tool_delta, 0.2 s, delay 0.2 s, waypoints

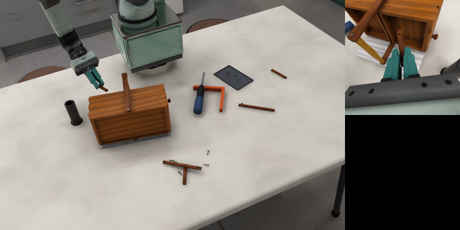R -344 783 978, 53 56 -64, -77 0 -63, 11. Camera 920, -5 70 71, 100 8 0

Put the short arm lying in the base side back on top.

R549508489522496485489
